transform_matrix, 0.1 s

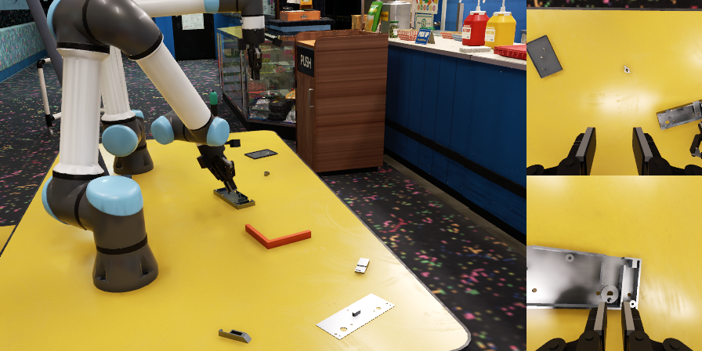R 365 -49 71, 37 -13 -92, 40 -87 29, 13. L 512 228 364, 1 1 -100, 1 -100 -1, 35. Camera 168 -1567 618, 19 93 -32, 98 -21 -3
right matrix: 0.839 0.398 0.371 0.365 0.472 -0.872 -0.131 -0.049 0.271 0.285 -0.919 0.071; gripper: 0.013
left matrix: 1.000 0.012 0.015 0.512 0.012 -1.000 0.013 0.228 0.015 -0.013 -1.000 0.364; gripper: 0.035

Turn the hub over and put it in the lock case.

right matrix: 0.839 0.398 0.371 0.369 0.471 -0.872 -0.131 -0.063 0.271 0.285 -0.919 0.098
left matrix: 0.994 0.081 0.068 0.510 0.077 -0.996 0.054 0.224 0.072 -0.048 -0.996 0.338; gripper: 0.025
